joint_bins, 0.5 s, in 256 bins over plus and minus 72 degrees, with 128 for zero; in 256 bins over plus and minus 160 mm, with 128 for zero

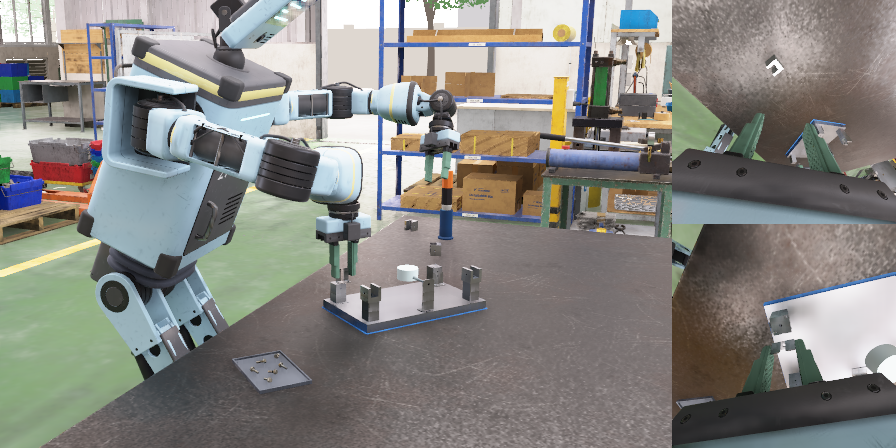R joints 104 26 -101 116 -104 81 -43, 378 -68 95, 0 -1 -100, 70 72 0, 30. L joints 113 72 -90 76 -66 88 55, 494 482 221, 0 -42 -91, 79 -56 25, 52. Torso joints 438. Base. Camera 786 -1574 558, -26 94 -22, 96 27 0

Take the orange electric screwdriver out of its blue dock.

126 128 127 126 127 126 127 0 132 122 130 99 99 139 85 121 133 128 128 128
